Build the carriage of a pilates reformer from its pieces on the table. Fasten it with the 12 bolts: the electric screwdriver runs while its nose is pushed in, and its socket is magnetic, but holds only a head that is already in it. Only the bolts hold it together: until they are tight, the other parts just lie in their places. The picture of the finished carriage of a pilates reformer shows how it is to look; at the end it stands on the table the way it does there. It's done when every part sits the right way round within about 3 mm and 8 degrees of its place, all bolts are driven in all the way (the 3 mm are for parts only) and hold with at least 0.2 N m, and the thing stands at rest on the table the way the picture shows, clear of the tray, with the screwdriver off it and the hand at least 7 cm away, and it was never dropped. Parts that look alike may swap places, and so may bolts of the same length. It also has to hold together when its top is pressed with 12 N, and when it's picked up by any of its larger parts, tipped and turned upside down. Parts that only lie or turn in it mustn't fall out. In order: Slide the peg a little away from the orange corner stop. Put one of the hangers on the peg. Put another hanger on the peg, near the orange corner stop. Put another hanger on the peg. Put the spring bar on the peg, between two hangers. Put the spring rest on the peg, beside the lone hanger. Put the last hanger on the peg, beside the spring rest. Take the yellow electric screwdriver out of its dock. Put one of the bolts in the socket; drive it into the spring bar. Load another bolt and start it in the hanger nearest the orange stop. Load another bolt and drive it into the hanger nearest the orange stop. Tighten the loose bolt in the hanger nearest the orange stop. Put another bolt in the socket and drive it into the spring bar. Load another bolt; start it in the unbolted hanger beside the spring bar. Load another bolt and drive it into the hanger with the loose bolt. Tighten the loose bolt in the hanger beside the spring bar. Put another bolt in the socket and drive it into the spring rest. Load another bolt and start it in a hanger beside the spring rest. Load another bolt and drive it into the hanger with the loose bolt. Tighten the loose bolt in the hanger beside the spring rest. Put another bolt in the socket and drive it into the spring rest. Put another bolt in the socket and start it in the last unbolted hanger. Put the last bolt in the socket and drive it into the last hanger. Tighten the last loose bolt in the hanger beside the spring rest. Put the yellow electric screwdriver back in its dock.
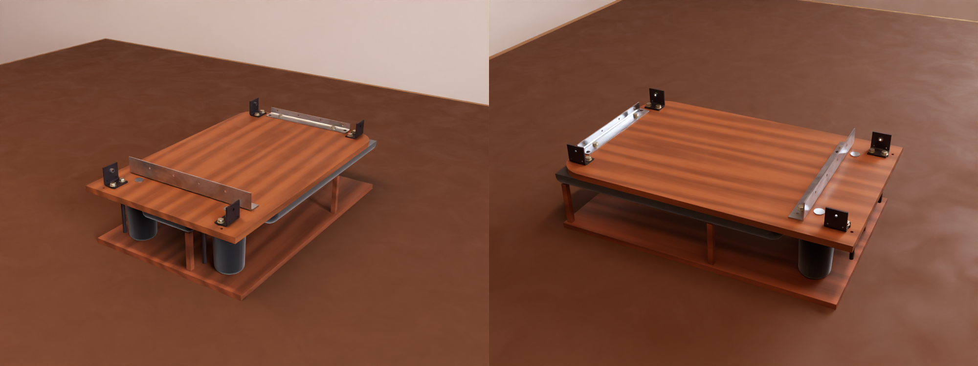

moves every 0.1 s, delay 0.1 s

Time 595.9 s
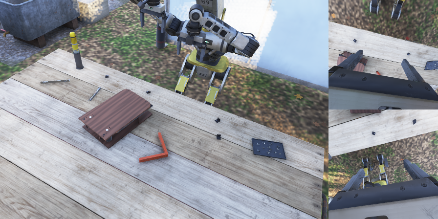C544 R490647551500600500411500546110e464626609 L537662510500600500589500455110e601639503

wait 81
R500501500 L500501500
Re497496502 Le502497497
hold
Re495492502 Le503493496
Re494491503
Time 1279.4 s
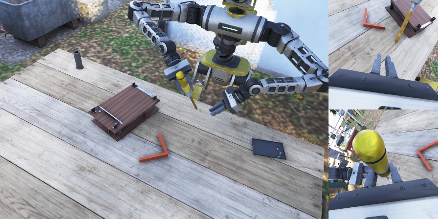C544 R529668452545554429412541475033e469625552 L566696446433574495484492598014e674645455

R468501533497486511500 L546511489511487488500
R468501533496485511500 L548512488510487488500
R467501533496485510500 L548512488510487487500
R467499534496485510500 L547510488509486487500
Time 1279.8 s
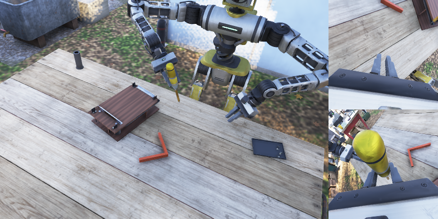C544 R517668465550558436414527457033e466628566 L584701442446584496466482592014e682642459

R468499537495485510500 L547510487508485487500
R470498537495485510500 L548510486507485487504
R470498535496485510500 L550512488507485487500
R471499532496485509500 L551513488506485487500
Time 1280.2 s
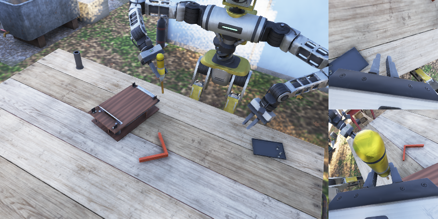C544 R501668482555563444424508435033e468631585 L608706436466594497440481577018e691639466

R474504528496487507500 L551512488505484487500
R480509521497490505500 L551510488505484487500
R490513510 L550509489504484487500
R497514502 L548510488503484487500
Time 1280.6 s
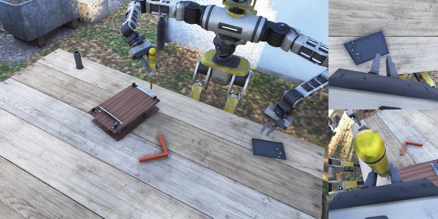C544 R493671491558564450434500425033e469632590 L631711431486599498420489559018e697637471

R500512499 L546513487502485487500
R500509500 L538517489501488490500
R500506500 L522522494500494495500
L509524498
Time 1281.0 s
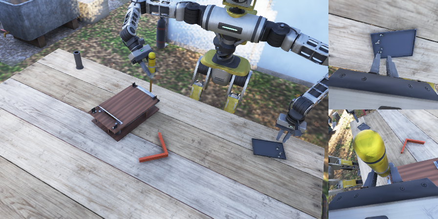C544 R493676491558565450434500425033e469633590 L647718427500600500410500544018e697638473

L502519500
R500500500 L500512500
L500507500
R500499500 L500504499
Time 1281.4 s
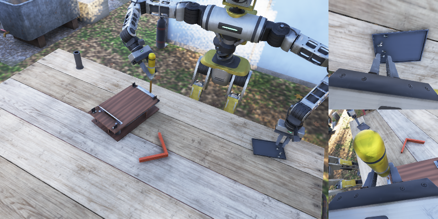C544 R493676491558565450434500425033e469633589 L647724427500600499410500544018e696640472

Le498497497
hold
hold
hold
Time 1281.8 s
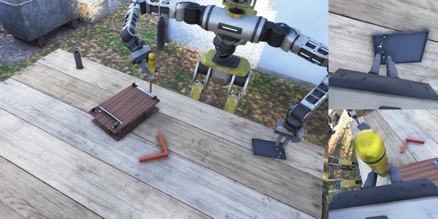C544 R493676491558565450434500425033e469633589 L647725427500600499410500544018e696639471

hold
hold
hold
hold
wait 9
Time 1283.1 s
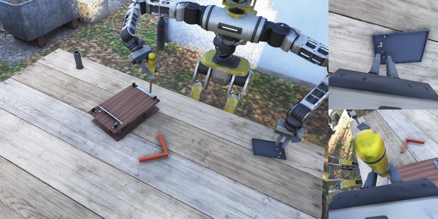C544 R493676491558565450434500425033e469633589 L647725427500600499410500544018e696639471

hold
hold
hold
hold
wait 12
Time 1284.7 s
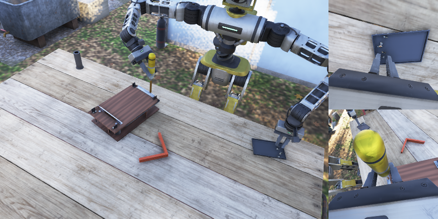C544 R493676491558565450434500425033e469633589 L647725427500600499410500544018e696639471

hold
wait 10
L500501500
L499503498500499500500
L498505497
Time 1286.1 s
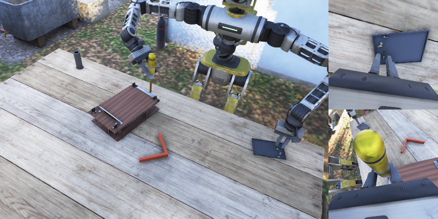C544 R493676491558565450434500425033e469633589 L647725427500600499410500544018e696639471

L498506496
L498505496501500500500
L499503498
L500502500
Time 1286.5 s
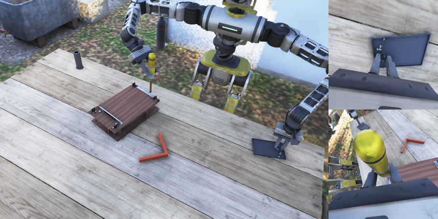C544 R493676491558565450434500425033e469633589 L646727425500600500410500543018e694640469

L500502500
L499503500
L500503500
L500503501
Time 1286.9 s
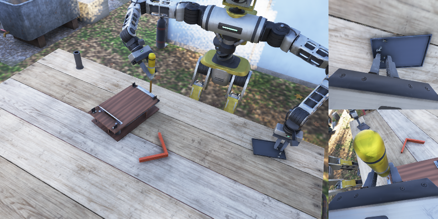C544 R493676491558565450434500425033e469633589 L646728425500600500410500543018e694640469

L500502500
L500501500
hold
hold
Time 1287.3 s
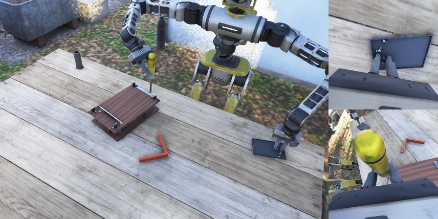C544 R493676491558565450434500425033e469633589 L646729425500600500410500543018e693641469

hold
hold
hold
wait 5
L500500500500500500497
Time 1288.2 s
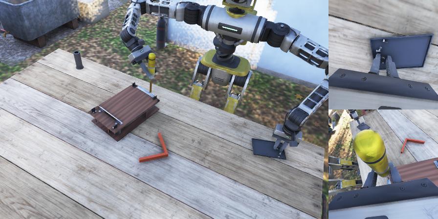C544 R493676491558565450434500425033e469633589 L646729425500600500410500543018e694641469

L500500500500500500508
L500500500500500500497
hold
L500500500500500500497
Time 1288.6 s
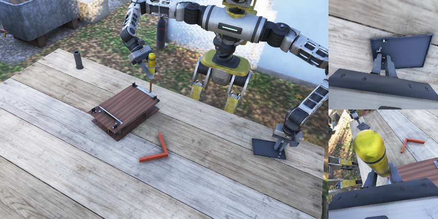C544 R493676491558565450434500425033e469633589 L646729425500600500410500543012e694641469

hold
hold
L500500500500500500496
L500500500500500500508
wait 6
L499500500
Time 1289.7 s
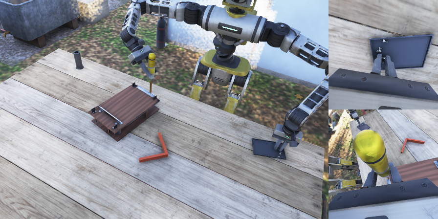C544 R493676491558565450434500425033e469633589 L646729425500600500410500543012e693641469

L496500500
L493500500
L491500500
L490500499
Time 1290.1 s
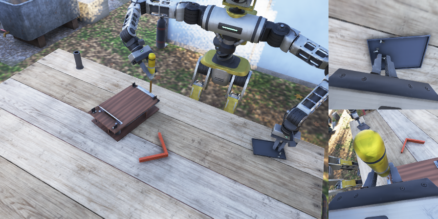C544 R493676491558565450434500425033e469633589 L643729425500600500410500543012e692641467

L490500500
L490500500
L490500501
L491500501
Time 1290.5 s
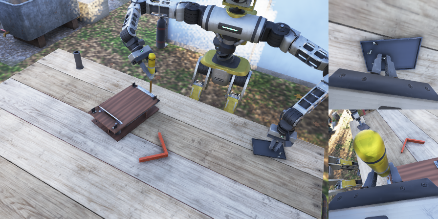C544 R493676491558565450434500425033e469633589 L639729425500600500410500543012e690642465

L493500500
L496500500
hold
hold
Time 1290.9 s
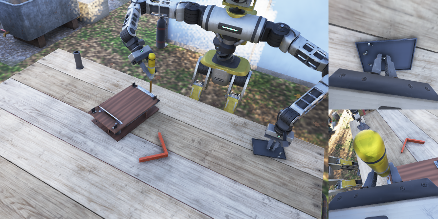C544 R493676491558565450434500425033e469633589 L637729425500600500410500543012e689643465

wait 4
L501500500500500500515
L500500500500500500504
L500500500
hold
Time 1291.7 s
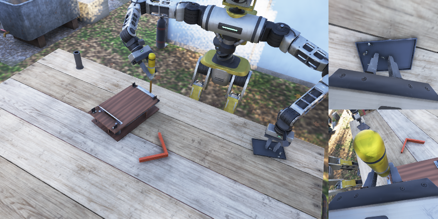C544 R493676491558565450434500425033e469633589 L637729425500600500410500543027e689643465

hold
hold
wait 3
L500500500500500500505
hold
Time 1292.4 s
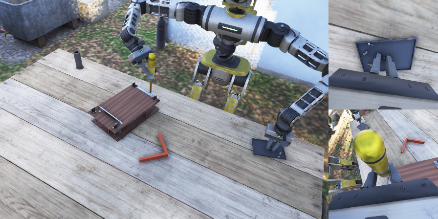C544 R493676491558565450434500425033e469633589 L637729425500600500410500543016e689643465

L500498500
L499495500500500500497
L499494499
L500494498500501500497
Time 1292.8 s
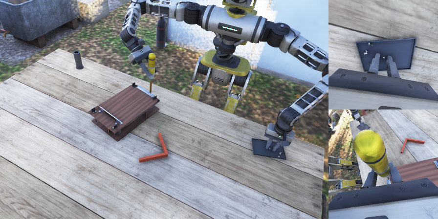C544 R493676491558565450434500425033e469633589 L637728425500600500410500543018e689642465

L501495498500512500500
L502497499500525500500
L502498499500532500500
L502498499500534500497
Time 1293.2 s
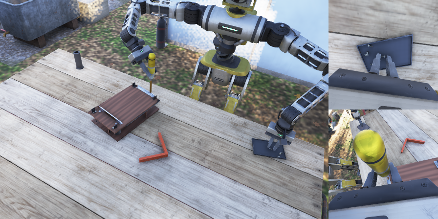C544 R493676491558565450434500425033e469633589 L637726424500600500423500564017e689642465

L502498499500535500507
L501498499500535500500
L501498499500534500500
L502499499500534500496e501496500
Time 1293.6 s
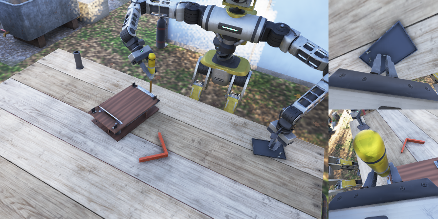C544 R493676491558565450434500425033e469633589 L638725424500600500466500594014e690641465

L502499499500535500500
L502498499500535500500
L502498499500534500500
L502498499500533501500
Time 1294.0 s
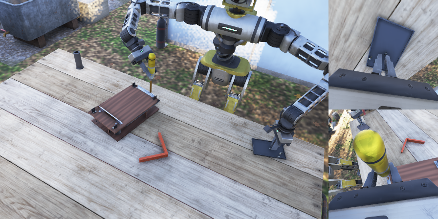C544 R493676491558565450434500425033e469633589 L639725424501600500518500598009e690640465

L501499499500522501500
L500501500500509500500
L500502500
hold
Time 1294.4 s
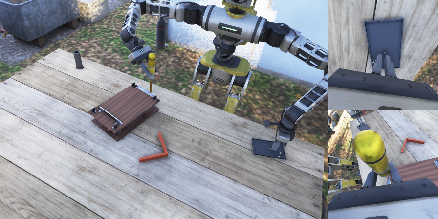C544 R493676491558565450434500425033e469633589 L639724423500600500544500590009e690640465

hold
hold
hold
hold
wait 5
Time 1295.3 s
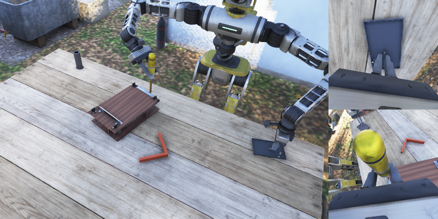C544 R493676491558565450434500425033e469633589 L639725423500600500543500590009e690640465

hold
hold
hold
hold
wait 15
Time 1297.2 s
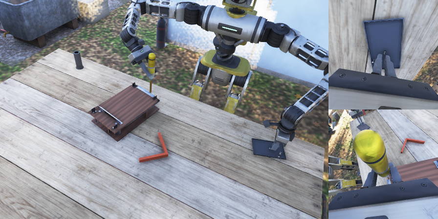C544 R493676491558565450434500425033e469633589 L639725423500600500543500590009e690640465

hold
hold
hold
hold
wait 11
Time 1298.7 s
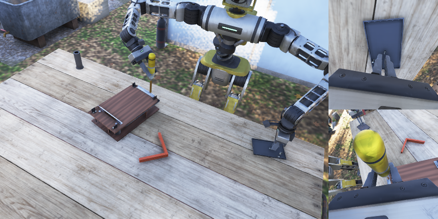C544 R493676491558565450434500425033e469633589 L639725423500600500543500590009e690640465

hold
hold
hold
hold
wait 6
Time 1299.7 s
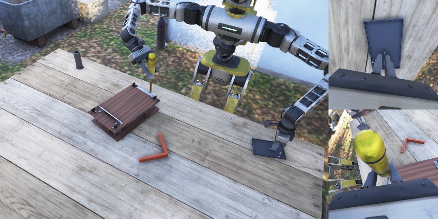C544 R493676491558565450434500425033e469633589 L639725423500600500543500590009e690640465

hold
hold
hold
hold
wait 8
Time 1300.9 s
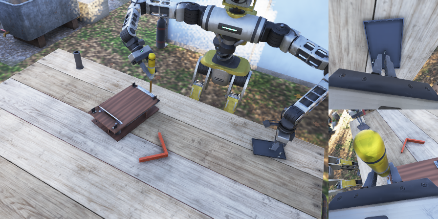C544 R493676491558565450434500425033e469633589 L639725423500600500543500590009e690640465

hold
hold
hold
hold
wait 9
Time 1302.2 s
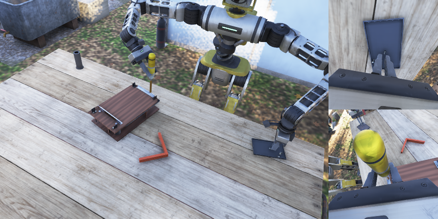C544 R493676491558565450434500425033e469633589 L639725423500600500543500590009e690640465

hold
hold
hold
hold
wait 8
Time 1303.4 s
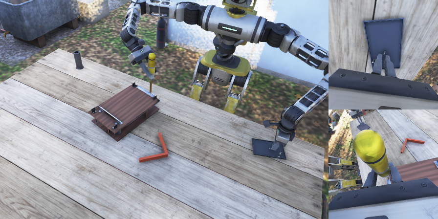C544 R493676491558565450434500425033e469633589 L639725423500600500543500590009e690640465

hold
hold
hold
hold
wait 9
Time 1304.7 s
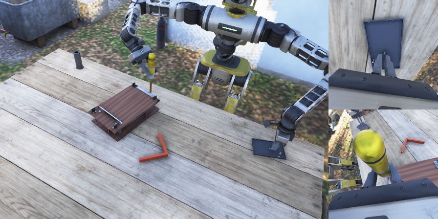C544 R493676491558565450434500425033e469633589 L639725423500600500543500590009e690640465

hold
hold
hold
hold
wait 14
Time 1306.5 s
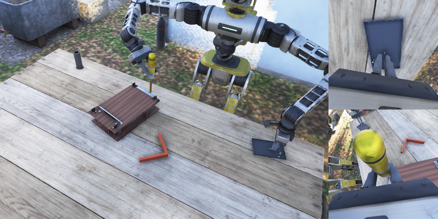C544 R493676491558565450434500425033e469633589 L639725423500600500543500590009e690640465

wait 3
R500500500
R501501500
R501502500
R500502500
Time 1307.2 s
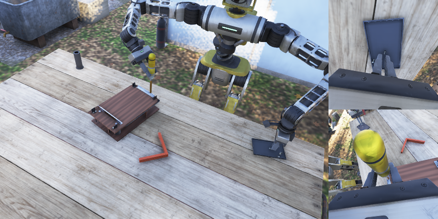C544 R493677491558565450434500425033e469633589 L639725423500600500543500590009e690640465

R500502499
R501502499
R501502499
hold
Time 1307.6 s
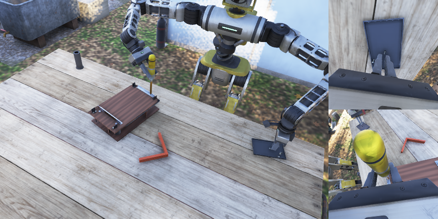C544 R493678490558565450434500425033e469633589 L639725423500600500543500590009e690640465

R500500500
R500500500
R500501500
hold
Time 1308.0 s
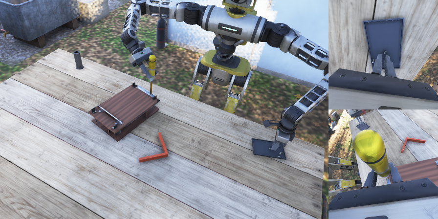C544 R493678490558565450434500425033e469633589 L639725423500600500543500590009e690640465

R500501500
R500502500
R500503501
hold
R500503501
hold
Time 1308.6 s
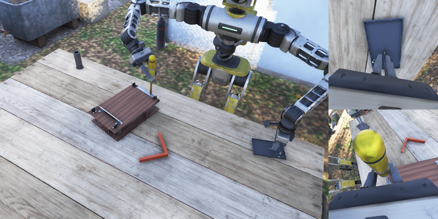C544 R493679490558564450434500425033e469634589 L639725423500600500543500590009e690640465

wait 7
R501502500
R501501500
R501499500
R501499500
hold
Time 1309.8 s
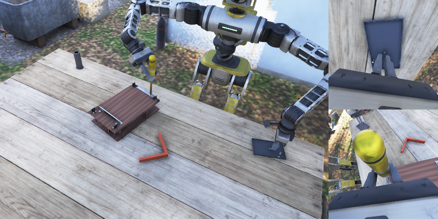C544 R493679490557565450434500425033e469634589 L639725423500600500543500590009e690640465

R501498500
hold
hold
R500500500
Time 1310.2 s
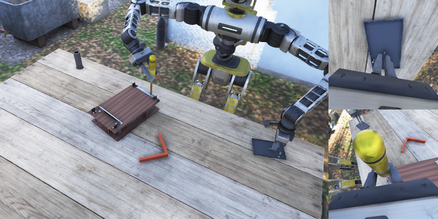C544 R494678490557565450434500425033e469634589 L639725423500600500543500590009e690640465

hold
R500501499
R501502499
hold
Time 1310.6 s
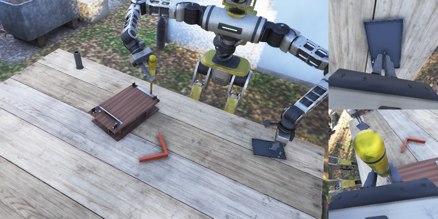C544 R494678490558565450434500425033e469634588 L639725423500600500543500590009e690640465

hold
R500502500
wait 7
R501501500
R501500500
hold
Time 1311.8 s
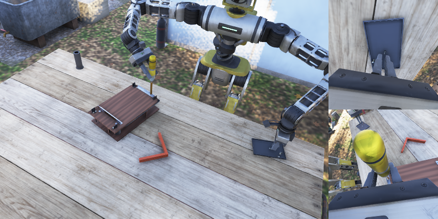C544 R494678490557565450434500425033e469634589 L639725423500600500543500590009e690640465

R500500500
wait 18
R500499500
hold
R500497501
R499497502
R499498501
R499500500
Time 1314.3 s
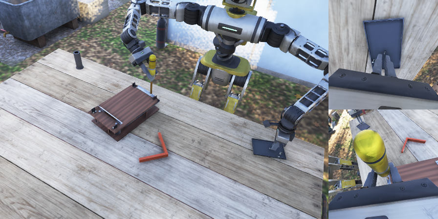C544 R494678491558565450434500425033e469633589 L639725423500600500543500590009e690640465

R500501500
R500501500
R500501500
hold
R500502500
hold
R501502500
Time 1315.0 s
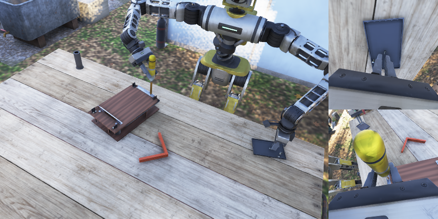C544 R493678490558565450434500425033e469634589 L639725423500600500543500590009e690640465

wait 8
R500500500
R500499500
R500498499
R499498499
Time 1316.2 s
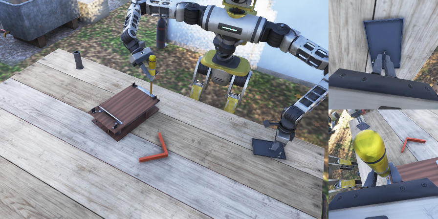C544 R494678490558565450434500425033e469634589 L639725423500600500543500590009e690640465

R499498499
hold
R500499500
R500500500
hold
